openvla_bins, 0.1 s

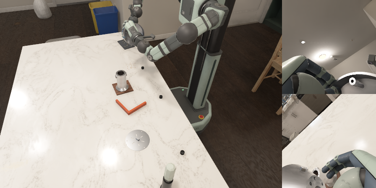R -82 -373 1211, 16 76 -63, -80 47 36, 31, tips 14 16 104, 20 59 106, 5 59 105, -9 34 53. L -74 -405 1130, -33 -44 84, 43 72 54, 0, tips 13 -31 103, 17 -41 104, 4 -40 105, -10 -38 103. Base. Camera 1613, -1 -71 -70

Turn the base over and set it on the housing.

128 126 129 126 126 125 111 128 129 128 128 128 128 128 128 128 128 128 128 128 128 128 128 128 128 0 128 128 128 128 128 128 128 128 128 128 128 128 128 128 128
